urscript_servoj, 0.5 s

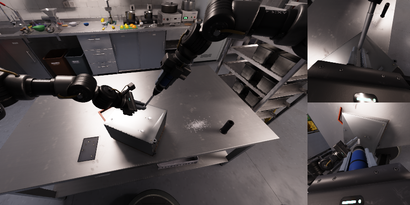R joints 113 24 -100 98 -55 26 -4, 539 -39 1179, 0 50 -87, 0 -87 -50, 37. L joints 91 37 -104 118 -30 -18 -96, 534 54 1037, 36 -65 -67, -93 -32 -19, 12. Torso joints 801. Base. Camera 131 0 1497, 68 0 -73, -1 -100 0
servoj([1.9728, 0.4191, -1.7440, 1.7095, -0.9555, 0.4588, -0.0749]) # right
rq_move(169) # right
servoj([1.5834, 0.6488, -1.8196, 2.0562, -0.5223, -0.3160, -1.6768]) # left
rq_move(226) # left
set_torso([0.801])
set_base([0.000, 0.000, 0.0000])

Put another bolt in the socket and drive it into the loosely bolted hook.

servoj([2.0061, 0.3946, -1.7402, 1.6953, -0.9863, 0.4839, -0.0614]) # right
rq_move(254) # right
servoj([1.5837, 0.7071, -1.8204, 2.0768, -0.5277, -0.2930, -1.6806]) # left
set_base([0.000, 0.000, -0.0001])
